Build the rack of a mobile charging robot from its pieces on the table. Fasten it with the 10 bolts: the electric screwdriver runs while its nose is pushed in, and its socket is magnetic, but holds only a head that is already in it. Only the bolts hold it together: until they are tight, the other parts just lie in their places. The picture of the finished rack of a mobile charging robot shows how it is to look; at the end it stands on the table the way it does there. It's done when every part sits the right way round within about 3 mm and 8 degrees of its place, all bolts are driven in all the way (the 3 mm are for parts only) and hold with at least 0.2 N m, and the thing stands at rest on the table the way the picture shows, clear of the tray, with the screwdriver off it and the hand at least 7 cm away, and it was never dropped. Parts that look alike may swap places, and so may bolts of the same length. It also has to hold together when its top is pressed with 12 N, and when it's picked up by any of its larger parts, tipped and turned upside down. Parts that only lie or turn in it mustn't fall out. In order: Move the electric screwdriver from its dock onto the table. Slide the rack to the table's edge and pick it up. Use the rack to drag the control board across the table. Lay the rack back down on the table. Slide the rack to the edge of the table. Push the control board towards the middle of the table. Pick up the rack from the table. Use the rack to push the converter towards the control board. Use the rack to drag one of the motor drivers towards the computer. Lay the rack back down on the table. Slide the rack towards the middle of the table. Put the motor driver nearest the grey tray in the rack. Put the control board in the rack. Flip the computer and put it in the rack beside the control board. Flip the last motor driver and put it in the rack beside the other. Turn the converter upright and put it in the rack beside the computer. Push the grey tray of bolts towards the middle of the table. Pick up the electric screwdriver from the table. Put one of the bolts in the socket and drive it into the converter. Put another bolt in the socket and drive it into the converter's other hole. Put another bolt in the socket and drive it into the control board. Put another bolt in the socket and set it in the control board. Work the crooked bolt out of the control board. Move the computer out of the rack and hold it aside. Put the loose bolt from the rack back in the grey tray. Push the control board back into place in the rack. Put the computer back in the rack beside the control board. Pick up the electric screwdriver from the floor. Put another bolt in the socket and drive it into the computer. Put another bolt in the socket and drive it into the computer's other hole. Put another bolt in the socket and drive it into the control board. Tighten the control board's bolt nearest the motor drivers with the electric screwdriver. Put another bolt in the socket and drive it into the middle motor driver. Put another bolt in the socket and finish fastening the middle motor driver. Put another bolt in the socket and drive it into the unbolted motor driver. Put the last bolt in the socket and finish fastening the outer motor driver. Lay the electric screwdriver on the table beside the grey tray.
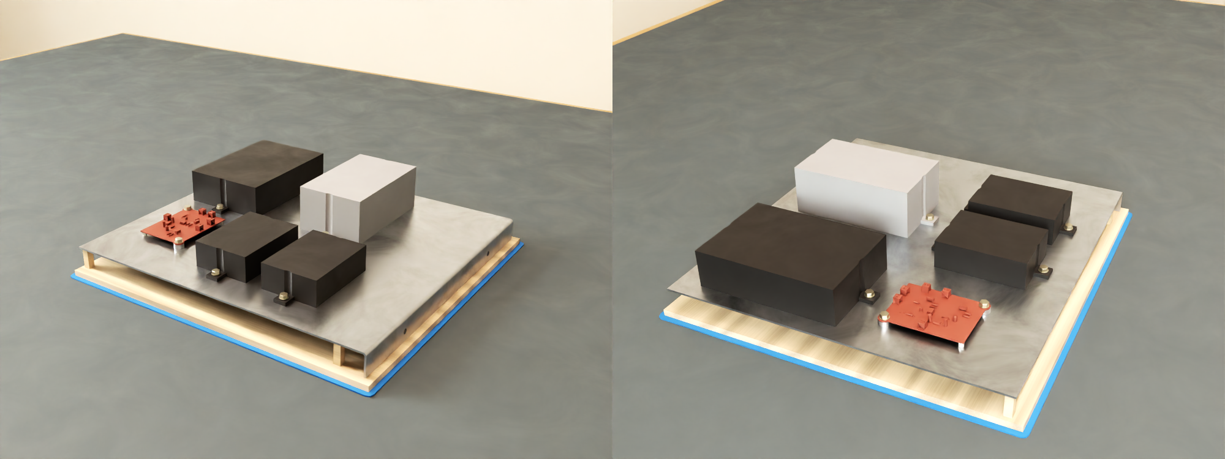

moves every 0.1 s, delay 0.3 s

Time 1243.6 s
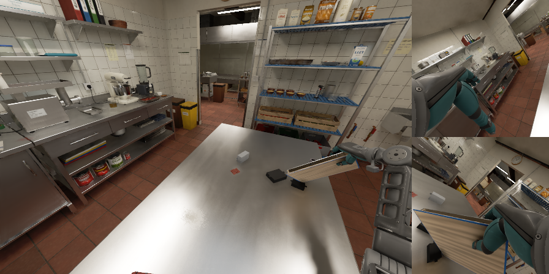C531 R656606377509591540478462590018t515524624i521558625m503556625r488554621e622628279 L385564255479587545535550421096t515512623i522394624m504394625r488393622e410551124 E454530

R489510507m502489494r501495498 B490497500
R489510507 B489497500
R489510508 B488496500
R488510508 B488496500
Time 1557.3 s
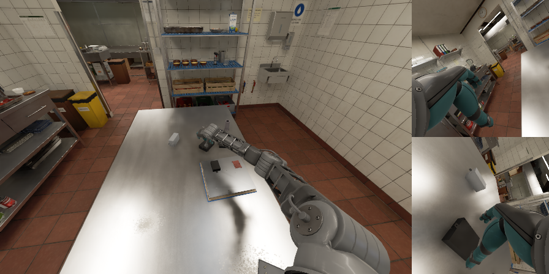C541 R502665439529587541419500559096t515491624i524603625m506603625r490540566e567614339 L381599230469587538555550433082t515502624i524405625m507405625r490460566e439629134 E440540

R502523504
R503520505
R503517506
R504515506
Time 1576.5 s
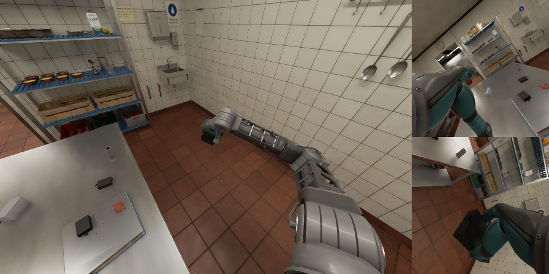C540 R511615395529587541419500558066t515507624i524588625m506588625r490543556e599601336 L383597231468587538556550433096t515536607i521370607m504370608r488369604e441628135 E440540

Rt500520498i499490500m499491499
Rt500516499i499492500m500493499
Rt500514499i500493500
Rt500519499i500490500m500490499
Rt501531496i499484499m499485498r500500501
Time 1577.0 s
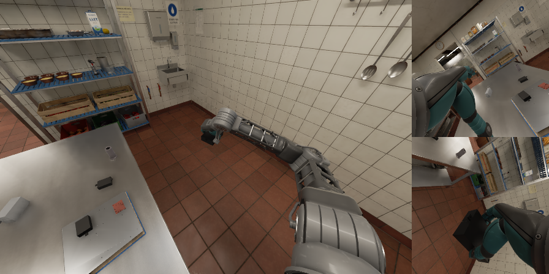C540 R511615395529587541419500558067t515506624i524588625m506589625r490543556e599601336 L383597231468587538556550433096t515536607i521370607m504370608r488369604e441628135 E440540

Rt502542491i498479498m499479496 E503500
E519502
E547506
Rr500500499 E582510
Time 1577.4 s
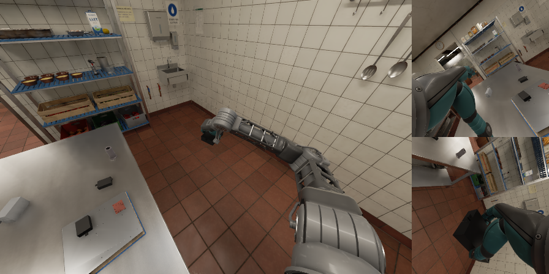C540 R511615395529587541419500558067t515506624i524588625m506588625r490543556e599601336 L383597231468587538556550433096t515536607i521370607m504370608r488369604e441628135 E440540

Ri499479498 E614513
E637516
E646517
E642517
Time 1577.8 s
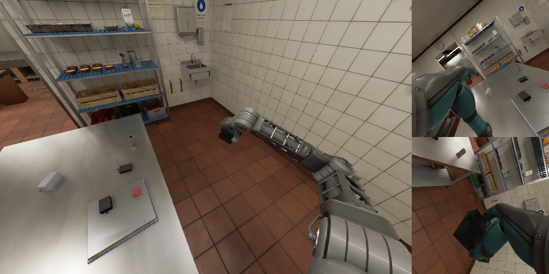C542 R532619387535587536428500569066t515507624i524588625m506588625r490543556e610606316 L382602243474587542546550426096t515536607i521370607m504370608r488369604e426633140 E451542

E623514
E593511
E556506
hold
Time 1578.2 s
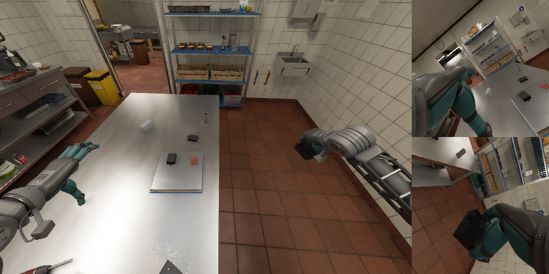C545 R611613347549587511477500597066t515507624i524588625m506588625r490543555e637600245 L406596308501587550498550413096t515536607i521370607m504370608r488369604e387627199 E485546

hold
hold
hold
hold
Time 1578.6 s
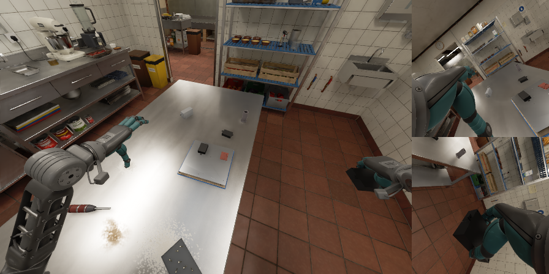C547 R646613305550587496507500600066t515507624i524588625m506588625r490543555e642600200 L439596328516587547472550418096t515536607i521370607m504370608r488369604e389627229 E500547

hold
Rt502540491m500480496
Rt501531495i498484499m500485497
Rt501522498i499489500m500489499r500501500
Rt500518499i499491500m499492499
Rt500514499i499493500m499493499
hold
Rt501521499i499490500m500491499r500499501
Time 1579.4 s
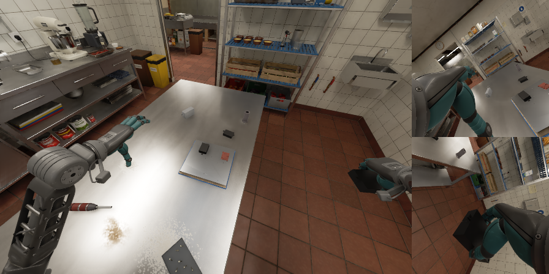C547 R647613303550587496508500600067t515506624i524588625m507588625r490543555e641600198 L441596329517587547471550418096t515536607i521370607m504370608r488369604e389627230 E500547

Rt501532496i499484500m500485498
Rt503544491i499478498m500479496
Rt503545489i498476497m500478495
Rt503545489m499477495
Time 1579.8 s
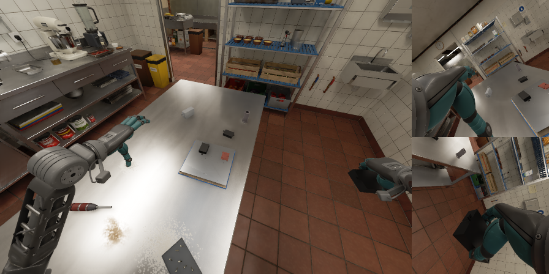C547 R647613303550587496508500600067t516506624i523588625m506588625r490543556e641600198 L441596329517587547471550418096t515536607i521370607m504370608r488369604e389627230 E500547

Rt502544490i498478498m499478496
Rt502539492i499480499m499481497r500500499
Rt501532495i499484499m500485498
Rt500524498i499488500m500488499
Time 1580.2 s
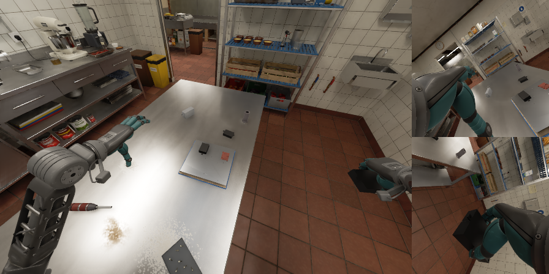C547 R647613303550587496508500600066t516507625i523588625m506588625r490543556e641600198 L441596329517587547471550418096t515536607i521370607m504370608r488369604e389627230 E500547

Rt500517499i499491500m500491499
Rt500515499i500492500m500493499
Rt500518499i500491500m500492499
Rt501530496i499485499m500486498r500500501
Rt502545490i498477498m499478496
Rt503550486i498474497m499475494
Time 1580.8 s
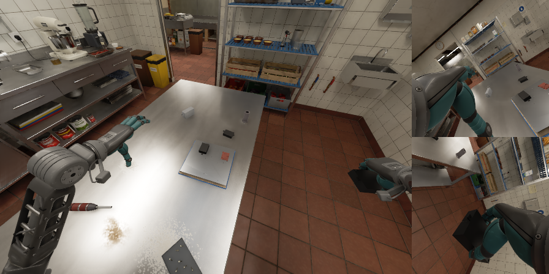C547 R647613303550587496508500600067t515506625i524588625m506588625r490543555e641600198 L441596329517587547471550418096t515536607i521370607m504370608r488369604e389627230 E500547

Rt503549487i498475497m499476495
Rt503545489i498477498m499478496
Rt502540491i499480498m500480496r500500499
Rt501532495i499484499m500485497
Rt500523498i499489500m500489499r500501499
Rt500517499i499492500m499492499
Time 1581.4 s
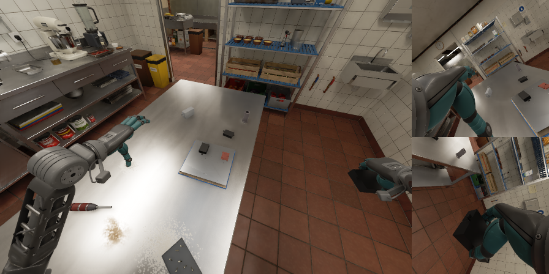C547 R647613303550587496508500600066t515507625i523588625m506588625r490543556e641600198 L441596329517587547471550418096t515536607i521370607m504370608r488369604e389627230 E500547

Rt500512499i499494500m500494499
Rt500514499i500493500m500493499
Rt501524498i499488500m500489499r500499502
Rt502537494i499481499m499482497
Rt503546490i498476498m499477496
Rt503545490r500500499
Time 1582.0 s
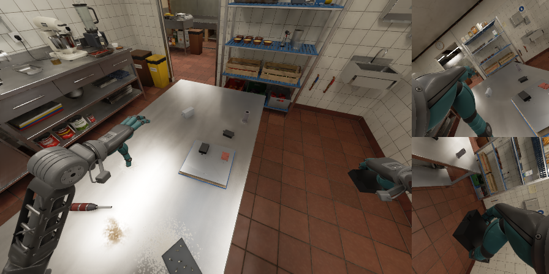C547 R647613303550587496508500600068t515506624i524589625m507589625r490544555e641600198 L441596329517587547471550418096t515536607i521370607m504370608r488369604e389627230 E500547

Rt503544490i498478498m499479496
Rt502542491
Rt502540492i499481499m500481497
Rt501534494i499483499m500484497
Rt501530496i499485500m500486498
Rt501525497i499488499m500488498
Rt500522498i500489500m500490499
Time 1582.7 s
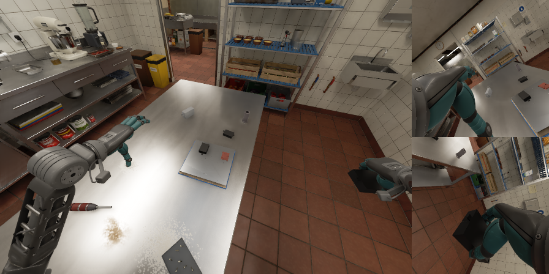C547 R647613303550587496508500600066t515507625i523588625m506588625r490543556e641600198 L441596329517587547471550418096t515536607i521370607m504370608r488369604e389627230 E500547

R499499500m500489499
R496498500501499501500t500524498i499488500m500488499 L502499500498501497500
R491497501501499503500t501531495i498484499m499485497 L503497500495501494500
R482496501503498506500t502542491i498479498m499479496 L505496500492502490500
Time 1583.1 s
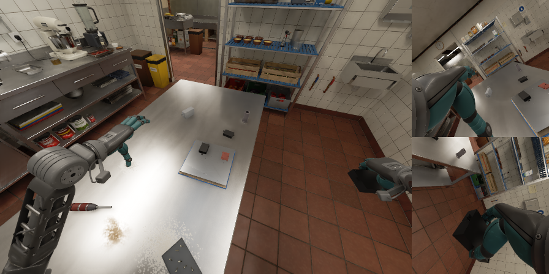C547 R647613303550587496508500600067t515507625i524588625m507589625r490543556e641600198 L441596329517587547471550418096t515536607i521370607m504370608r488369604e389627230 E500547

R474495502504496508500t503545489i498477497m499478495 L506495501490503487500
R467494502505495511500t503544490i499477498 L507495501489503485500
R462493503505495513500t502542491i499478498m499479496 L508495500488503485500
R460492503506495513500t502536493i499482499m500483497 L508495500488504485500
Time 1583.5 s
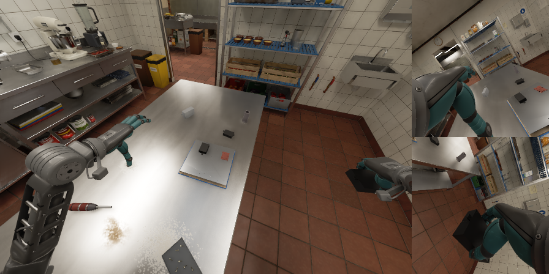C547 R643613303546589498507498600066t515507624i524588625m506588625r490543556e641601198 L442595329524588541474547416096t515536607i521370607m504370608r488369604e390626232 E500547

R460492502507494513500t501529496i499486500m500486498 L507495500488504485500
R459493502506494514500t501522498i499489500m500489499e496510501 L507496500488503485500
R459493502506494514500t500518499i499491500m499492499 L507497500488503485500
R460492503506494514500t500516499i499492500 L508497500489503485500
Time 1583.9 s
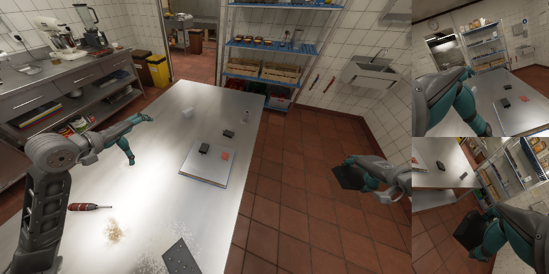C547 R628610305531595508501491600066t515507625i524588625m506588625r490543556e640605199 L446593328545586525479537410096t515536607i521370607m504370608r488369604e393626237 E500547

R460493503506494514500t501519499i499490500m500491499 L507497500489503485500
R460493503506495514500t502531496i499485500m500485498r500500501 L506498499488503485500
R459494503506495514500t503546489i499477497m500478495 L506498499488504484500
R459493503507494513500t504550486i498475497m499476494 L506498499488504484500
